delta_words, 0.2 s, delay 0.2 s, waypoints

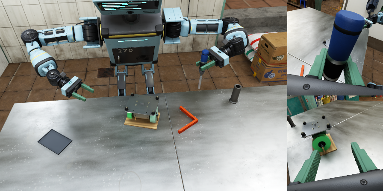R -310 789 877, 88 22 -43, -44 0 -90, 60. L 257 658 924, -88 26 -39, -40 0 92, 31. Base. Camera 948, -2 67 74, 100 3 0

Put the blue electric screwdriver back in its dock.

R right 0 tipaway 0 L right 100 down 2 away 18 ccw 5 close 31 B500500500
